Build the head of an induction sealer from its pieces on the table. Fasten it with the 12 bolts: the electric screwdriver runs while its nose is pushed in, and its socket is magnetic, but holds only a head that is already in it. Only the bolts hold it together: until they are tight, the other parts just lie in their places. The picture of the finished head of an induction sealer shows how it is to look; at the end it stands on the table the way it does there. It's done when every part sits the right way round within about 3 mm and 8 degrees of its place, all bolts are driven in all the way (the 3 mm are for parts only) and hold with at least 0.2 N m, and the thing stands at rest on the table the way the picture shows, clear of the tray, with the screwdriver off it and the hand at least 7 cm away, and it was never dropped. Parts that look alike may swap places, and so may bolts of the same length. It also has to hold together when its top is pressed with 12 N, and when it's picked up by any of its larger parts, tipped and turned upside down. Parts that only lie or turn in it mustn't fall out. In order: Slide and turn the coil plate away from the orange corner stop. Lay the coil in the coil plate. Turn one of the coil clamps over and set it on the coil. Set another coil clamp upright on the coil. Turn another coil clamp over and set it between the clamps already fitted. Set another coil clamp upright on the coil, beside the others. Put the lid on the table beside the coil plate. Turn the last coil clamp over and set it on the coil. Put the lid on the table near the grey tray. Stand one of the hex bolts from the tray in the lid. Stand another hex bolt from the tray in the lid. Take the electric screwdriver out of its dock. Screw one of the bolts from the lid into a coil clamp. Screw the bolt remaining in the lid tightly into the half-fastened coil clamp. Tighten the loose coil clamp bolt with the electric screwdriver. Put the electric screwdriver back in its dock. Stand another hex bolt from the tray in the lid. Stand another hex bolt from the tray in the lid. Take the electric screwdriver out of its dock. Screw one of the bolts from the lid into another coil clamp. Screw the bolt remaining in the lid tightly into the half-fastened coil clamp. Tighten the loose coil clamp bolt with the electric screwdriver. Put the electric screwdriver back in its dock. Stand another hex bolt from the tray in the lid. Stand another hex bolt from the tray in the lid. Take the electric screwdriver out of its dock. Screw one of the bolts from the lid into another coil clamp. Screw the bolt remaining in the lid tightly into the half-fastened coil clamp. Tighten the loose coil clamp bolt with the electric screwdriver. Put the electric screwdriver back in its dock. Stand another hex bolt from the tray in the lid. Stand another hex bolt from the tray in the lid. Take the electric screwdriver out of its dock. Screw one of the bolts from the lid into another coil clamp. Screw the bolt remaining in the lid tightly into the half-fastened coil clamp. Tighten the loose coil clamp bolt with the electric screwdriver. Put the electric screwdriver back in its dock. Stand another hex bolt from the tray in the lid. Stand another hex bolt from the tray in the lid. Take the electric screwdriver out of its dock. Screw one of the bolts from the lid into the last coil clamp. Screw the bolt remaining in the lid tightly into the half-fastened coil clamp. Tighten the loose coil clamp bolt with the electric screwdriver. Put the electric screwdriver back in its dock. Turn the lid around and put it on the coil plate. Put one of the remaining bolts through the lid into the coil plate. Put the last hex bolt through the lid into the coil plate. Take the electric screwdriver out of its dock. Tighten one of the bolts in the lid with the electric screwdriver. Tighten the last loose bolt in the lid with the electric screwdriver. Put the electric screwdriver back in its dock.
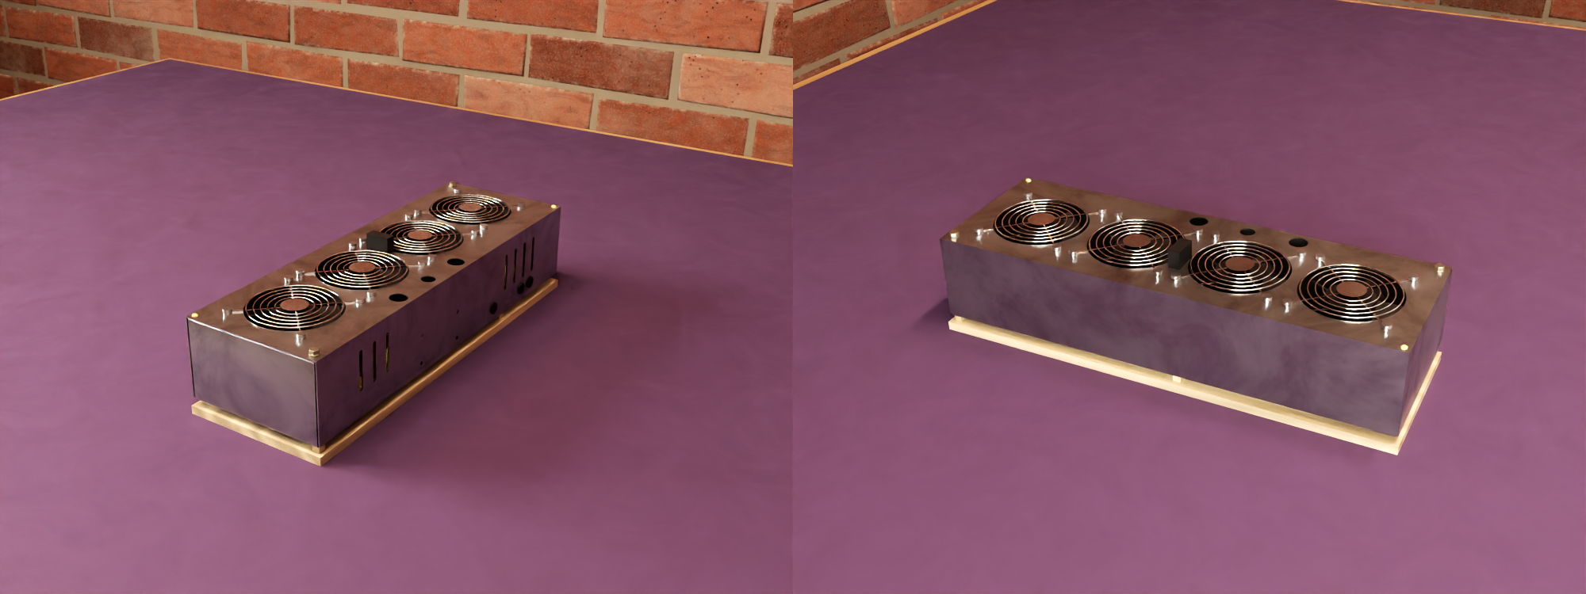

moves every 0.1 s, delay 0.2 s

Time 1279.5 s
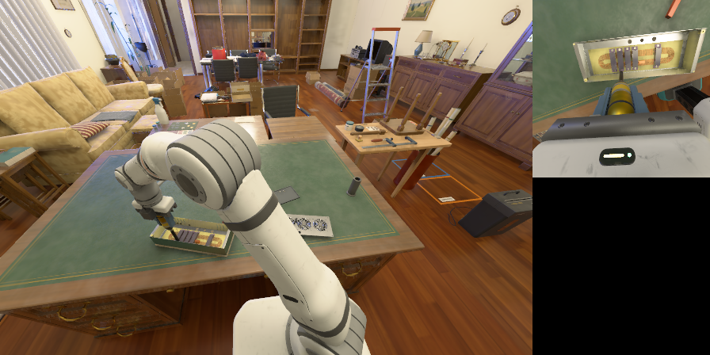C542 R411638341501600497599499486033e485538297

R500501500
hold
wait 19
R500500500
hold
R501501500
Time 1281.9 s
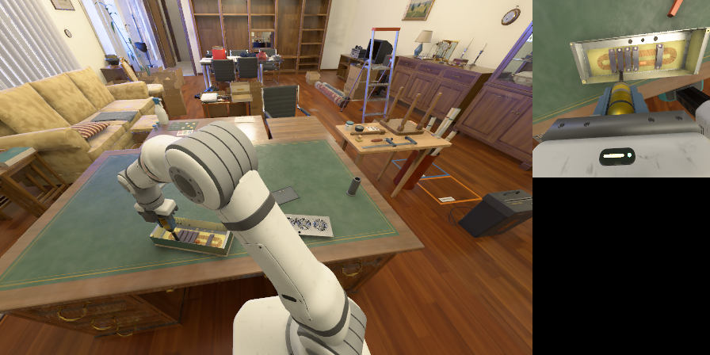C542 R411641341500600497599499486033e484539298

R501501500
R501501500
R500501500
R500501500
R501501500
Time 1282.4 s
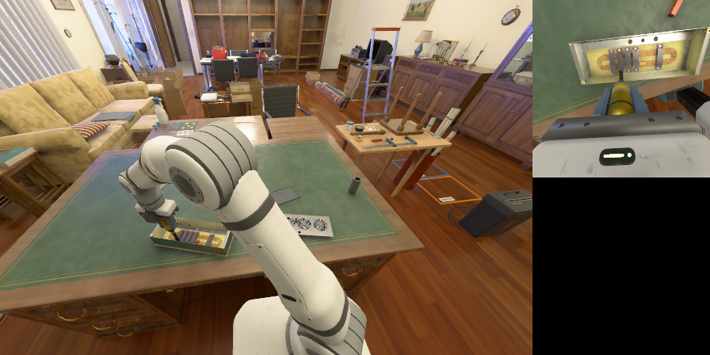C542 R411642341501600497599499486033e484539298

hold
R501500500
R500501500
R500502500
R500499500
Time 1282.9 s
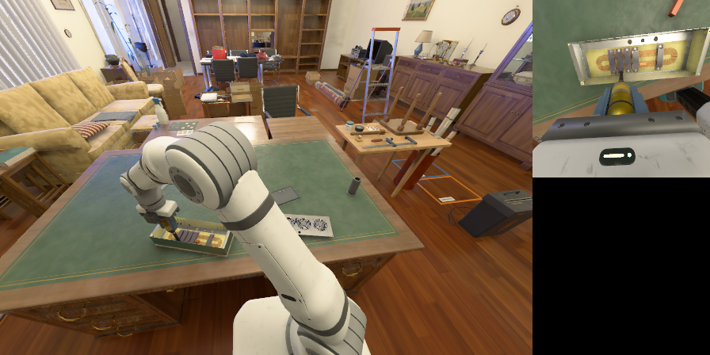C542 R411642341500600497599499486033e483540298

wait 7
R500502500
R500505500
R500507500
R500505500
R500503500
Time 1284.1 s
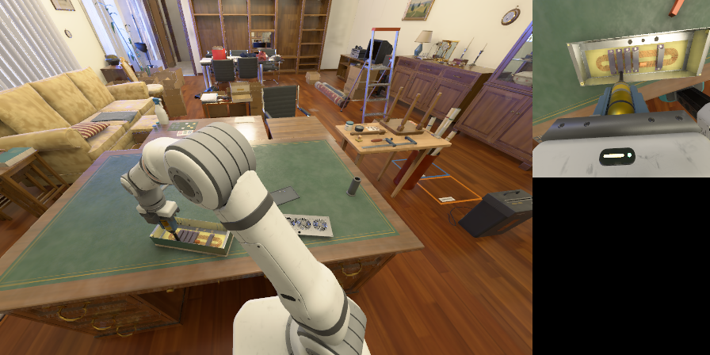C542 R411643341501600497599499486033e483540299

hold
hold
hold
R501504499
hold
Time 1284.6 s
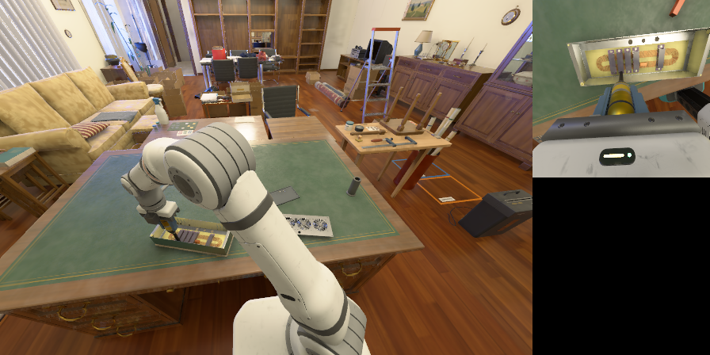C542 R411643341500600497599499486033e483540299

hold
R501503500
hold
R500504500
hold
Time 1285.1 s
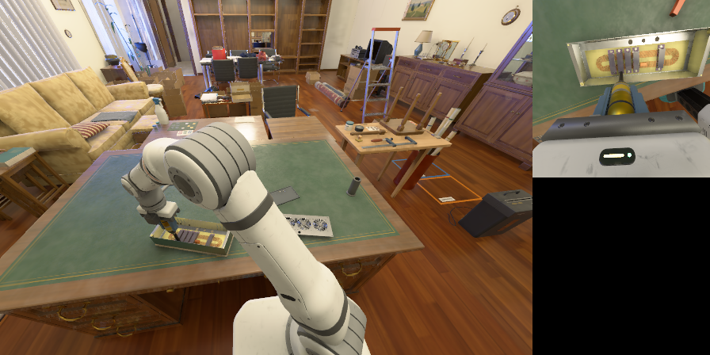C542 R411644341500600497599500486033e483540299

hold
hold
hold
R501504500
hold
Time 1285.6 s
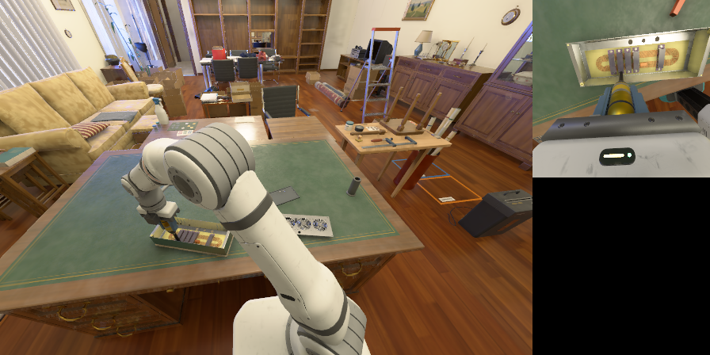C542 R411644341500600497599499486033e483540299

hold
hold
hold
hold
R500504500
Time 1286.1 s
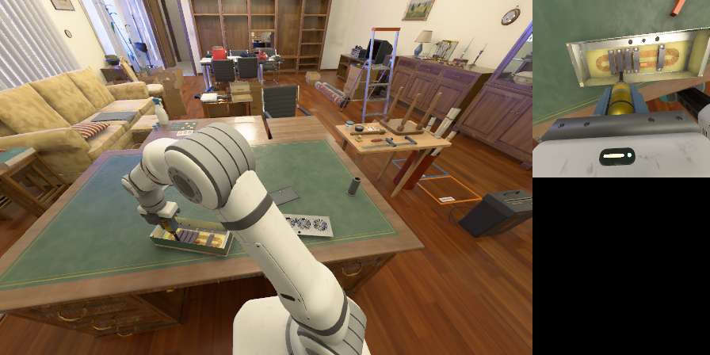C542 R411644341500600497599500486033e483540299

hold
hold
hold
hold
R501504499
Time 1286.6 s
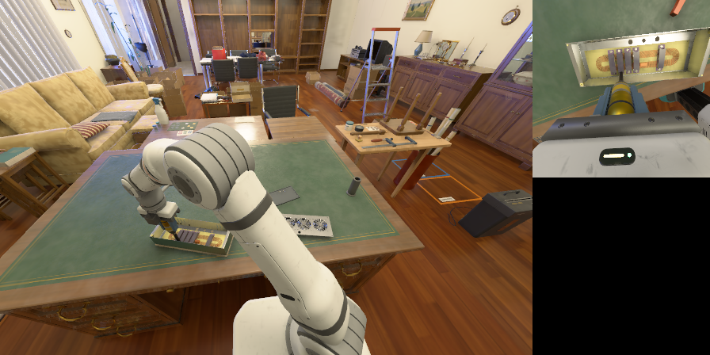C542 R411644341500600497599499486033e482540299

hold
hold
hold
hold
hold
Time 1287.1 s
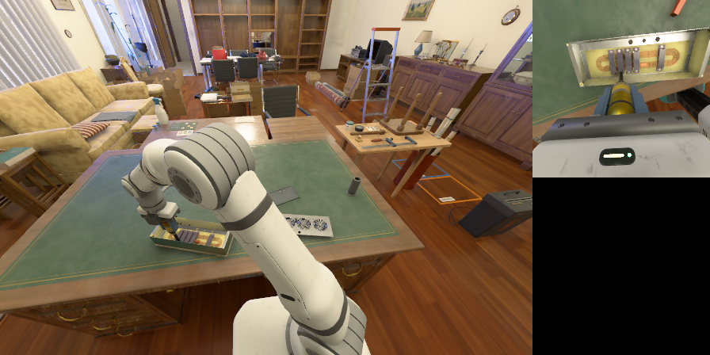C542 R411644341500600498599500486033e483540299

hold
hold
hold
hold
hold
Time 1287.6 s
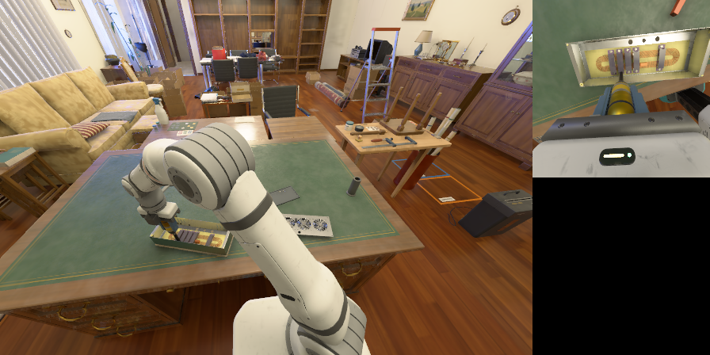C542 R411644341500600498599500486033e483540299

R500502500
R500499500
R500498500
R501498500
R501497500
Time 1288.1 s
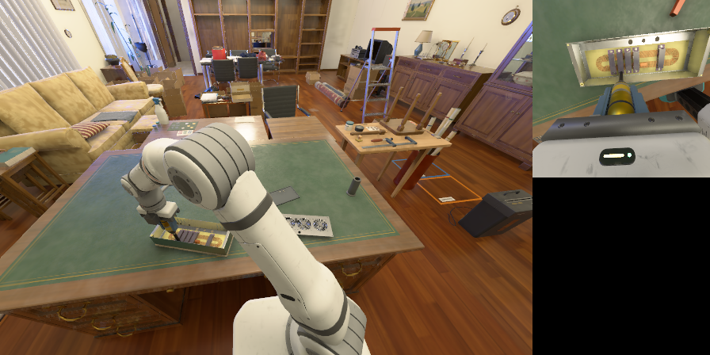C542 R411644341501600497599499486033e483540299

R501495500
hold
hold
hold
hold
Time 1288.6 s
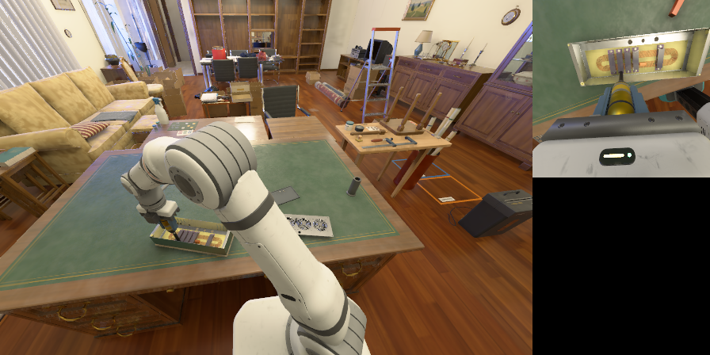C542 R411643341500600497599499486033e483540299

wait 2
R500498499
R500496499
R500494500
R500491503
R501491507
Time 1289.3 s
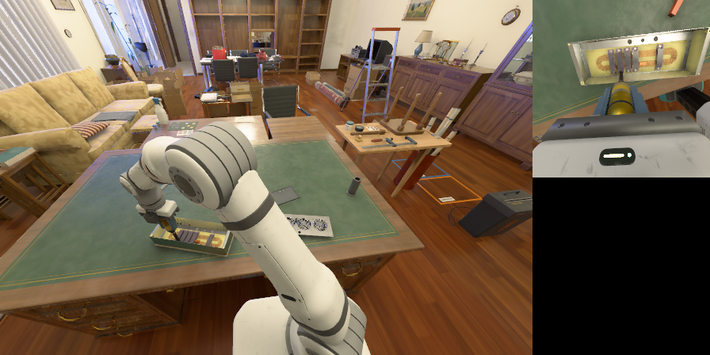C542 R411642341500600497599499486033e484539298

R502493514
R504496521
R505498526
R505499525
R504502520
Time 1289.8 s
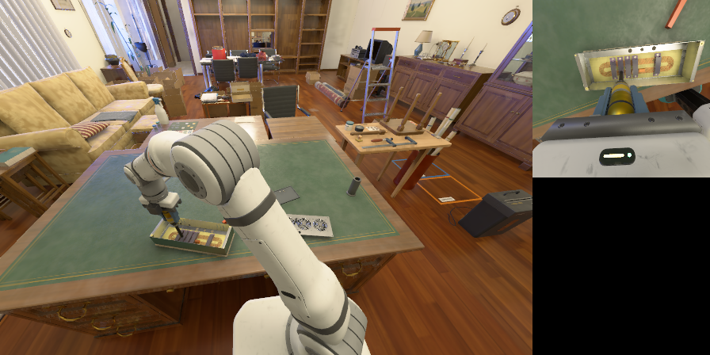C542 R412639348500600497599499486033e484540301

R502504513
R501503507
R500501503
hold
hold
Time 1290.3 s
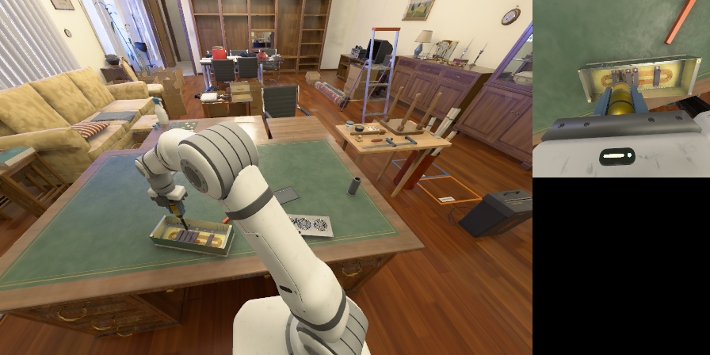C542 R414640356501600497599499486033e484543306

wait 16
R500500499
hold
R501501499
R501502499
R500502499
R500502500
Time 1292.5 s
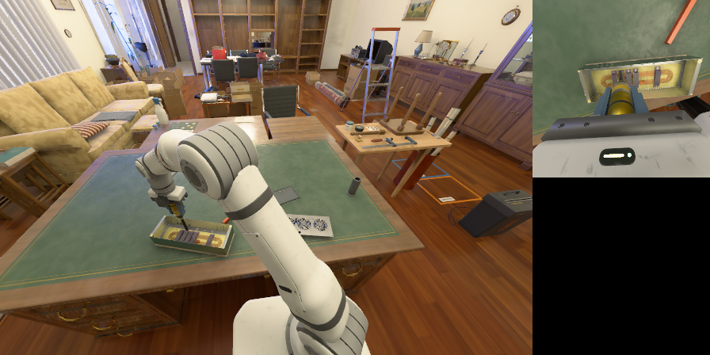C542 R414641356500600497599499486033e483543306

R500499500
hold
hold
hold
hold
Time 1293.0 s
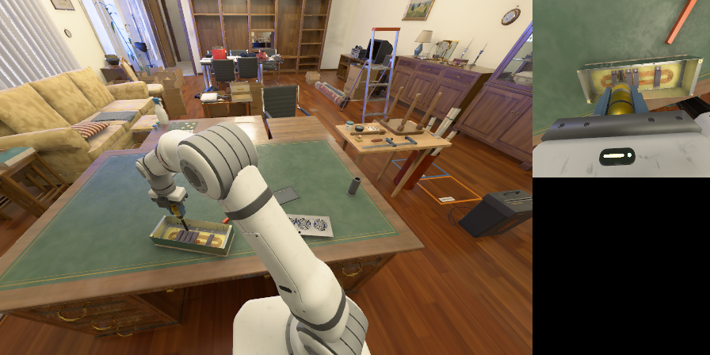C542 R413642356500600497599499486033e483543306

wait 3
R500498500
R500497500
hold
hold
R500500500
R500501500
R500501500
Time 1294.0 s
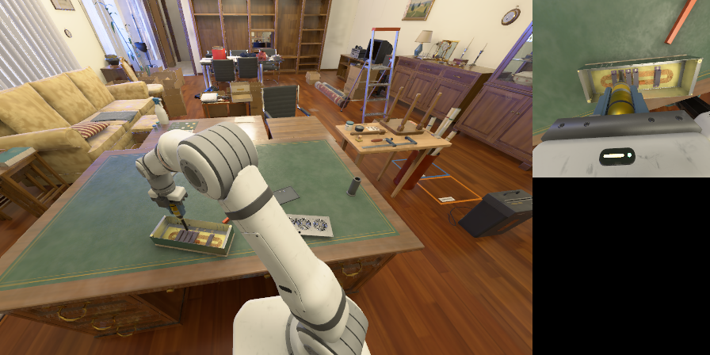C542 R413641356500600497599499486033e483543306

R500501500
R500501500
R501501500
R501501500
R501501500
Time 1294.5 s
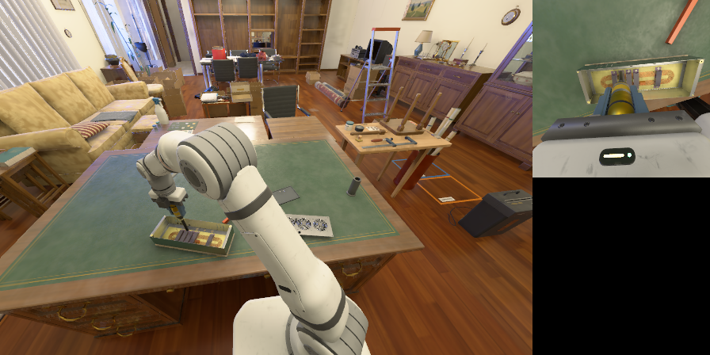C542 R413642356500600497599499486033e483543306

R500502500
R500499500
hold
hold
hold
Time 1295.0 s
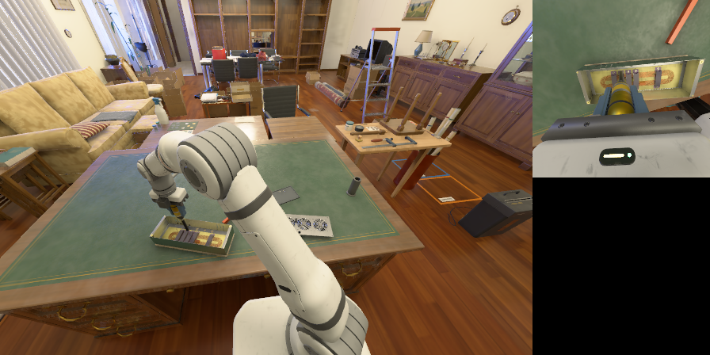C542 R414643356500600497599499486033e483543306

hold
hold
hold
hold
R500502499
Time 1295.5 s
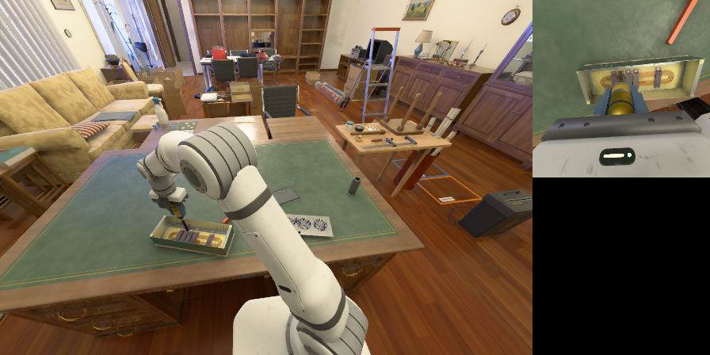C542 R414643356500600497599499486033e483543306

R500505499
R500507499
R499505500499500500500
R500503500
R500503500
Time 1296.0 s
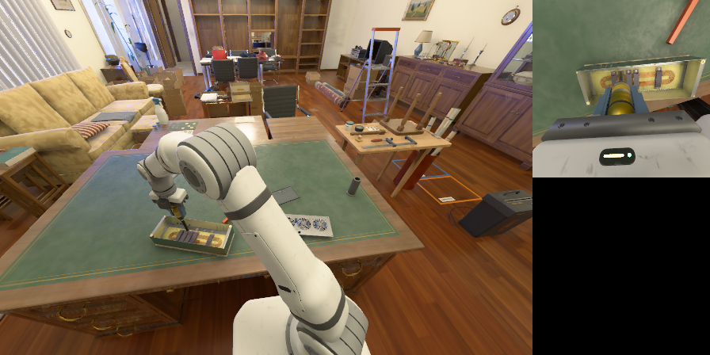C542 R413644356500600497599499486033e483544306

R500503500
R500504499
hold
hold
hold
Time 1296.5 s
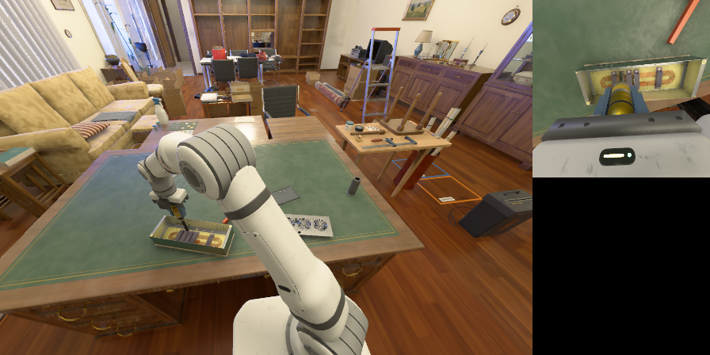C542 R413644356500600497599499486033e482544307

R501503500
R501504500
R500504500
hold
hold
